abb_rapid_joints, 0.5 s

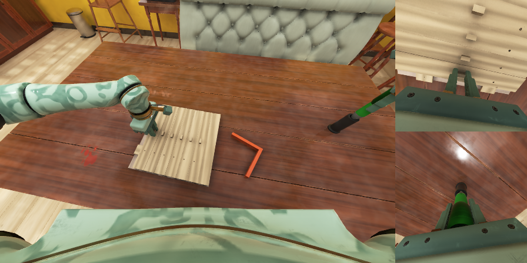R joints 95 77 -80 70 -130 114 -83, 477 -603 157, -1 1 -100, 61 -79 -1, 37. L joints 89 44 -97 114 -134 95 -60, 446 180 33, 0 0 -100, -98 22 0, 17. Torso joints 243. Base. Head 0 60. Camera 175 0 499, 50 0 -87, 0 -100 0
T_ROB_R: MoveAbsJ [95.2,76.8,-79.8,69.8,-130.2,114.0,-82.5], vmax, fine, tool0;
T_ROB_R: g_MoveTo 37.5;
T_ROB_L: MoveAbsJ [89.0,44.4,-96.9,114.2,-133.6,95.0,-59.6], vmax, fine, tool0;
T_ROB_L: g_MoveTo 16.9;
Set_torso [242.5];
Set_base [0.0,0.0,0.0];
Set_head [0.1,59.9];

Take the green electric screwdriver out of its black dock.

T_ROB_R: MoveAbsJ [110.1,74.6,-82.4,67.3,-143.3,133.5,-94.7], vmax, fine, tool0;
T_ROB_R: g_MoveTo 20.3;
T_ROB_L: MoveAbsJ [89.4,44.6,-96.8,114.5,-133.3,95.3,-59.7], vmax, fine, tool0;
T_ROB_L: g_MoveTo 40.3;
Set_base [-0.1,0.0,0.0];
